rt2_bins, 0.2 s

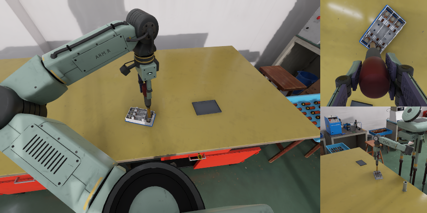R 623 4 212, 1 3 -100, 95 32 2, 36. Base. Camera 231 -8 584, 63 -7 -77, -11 -99 0

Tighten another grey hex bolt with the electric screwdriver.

0 128 128 127 128 128 128 255 128 128 128
